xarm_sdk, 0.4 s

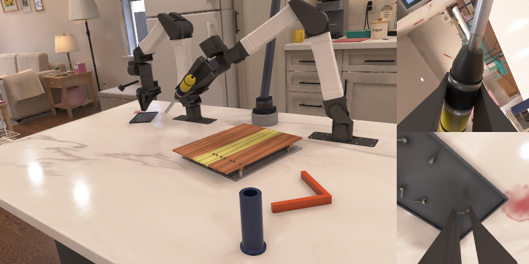R 99 -564 36, 0 0 -100, -12 -99 0, 15. L 324 -118 193, 98 -6 -17, -9 64 -76, 31. Camera 1110 585 411, -73 -60 -32, -61 79 -10
right.set_servo_cartesian([99.3, -563.9, 35.9, -179.8, 0.2, -6.7])
right.set_gripper_position(174)
left.set_servo_cartesian([323.9, -118.1, 193.0, -102.7, 38.7, -101.8])
left.set_gripper_position(356)

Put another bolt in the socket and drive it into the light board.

right.set_servo_cartesian([98.8, -563.0, 31.8, -179.5, 0.3, -16.3])
right.set_gripper_position(159)
left.set_servo_cartesian([324.0, -117.8, 192.9, -102.7, 38.7, -101.8])
left.set_gripper_position(300)
